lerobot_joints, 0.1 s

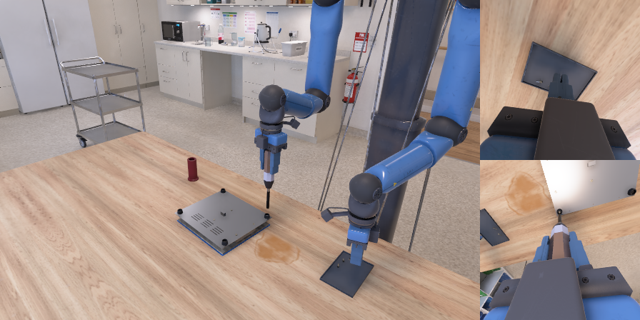R joints -14 -4 115 0 -110 14, 392 -134 224, 0 0 -100, 0 -100 0, 33. L joints -8 -9 90 -3 -82 122, 360 188 60, -2 5 -100, 91 41 0, 2. Torso joints 832. Base. Camera 1034 516 694, -56 -70 -44, -78 63 0
{"right_j1.pos": -14.5, "right_j2.pos": -4.3, "right_j3.pos": 114.6, "right_j4.pos": 0.4, "right_j5.pos": -110.0, "right_j6.pos": 14.3, "right_grip.pos": 35, "left_j1.pos": -7.6, "left_j2.pos": -9.0, "left_j3.pos": 89.5, "left_j4.pos": -2.7, "left_j5.pos": -82.1, "left_j6.pos": 122.1, "left_grip.pos": 2, "t1.pos": 832.0, "forward.pos": 0.0, "left.pos": 0.0, "turn_left.pos": 0.0}

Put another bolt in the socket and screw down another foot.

{"right_j1.pos": -14.5, "right_j2.pos": -4.3, "right_j3.pos": 114.8, "right_j4.pos": 0.4, "right_j5.pos": -110.2, "right_j6.pos": 14.3, "right_grip.pos": 24, "left_j1.pos": -7.7, "left_j2.pos": -9.3, "left_j3.pos": 91.1, "left_j4.pos": -2.8, "left_j5.pos": -83.4, "left_j6.pos": 122.1, "left_grip.pos": 0, "t1.pos": 832.1, "forward.pos": 0.0, "left.pos": -0.1, "turn_left.pos": 0.0}
